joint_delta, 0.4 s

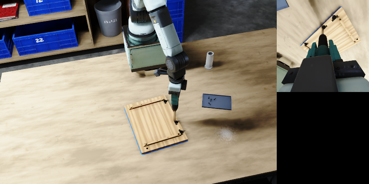R joints 6 39 17 109 -20 35 -40, 456 30 172, -1 0 -100, 90 -43 0, 36. Camera 1352 -247 1173, -70 9 -71, 18 98 -6

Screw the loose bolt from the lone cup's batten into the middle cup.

R498504497502497492503464
